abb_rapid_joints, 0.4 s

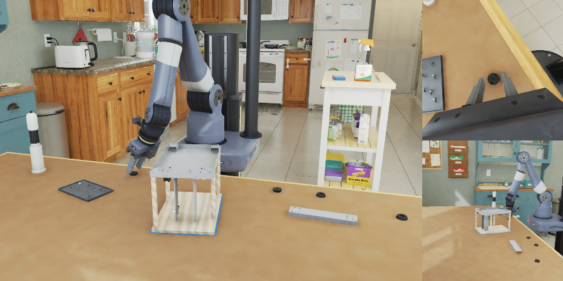R joints 13 37 123 -59 36 144, 308 -173 29, -12 -49 -86, -97 23 0, 38. Torso joints 444. Base. Camera 1422 453 484, -92 -29 -28, -30 95 0
MoveAbsJ [13.3,36.8,123.2,-59.2,35.5,143.7], vmax, fine, tool0;
g_MoveTo 38.4;
Set_torso [443.7];
Set_base [0.0,0.0,0.0];

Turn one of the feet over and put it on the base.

MoveAbsJ [13.5,38.9,122.9,-61.7,34.5,146.6], vmax, fine, tool0;
